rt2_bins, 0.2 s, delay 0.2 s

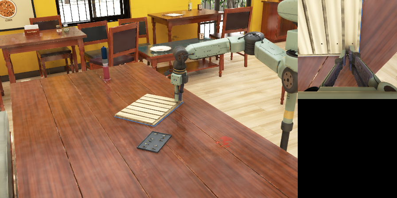R 502 -520 40, 2 -11 -99, -82 -57 4, 6. Base. Camera 1226 836 690, -35 -85 -39, -92 40 -5

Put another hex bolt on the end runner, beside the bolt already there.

0 128 127 126 128 128 128 254 128 128 128
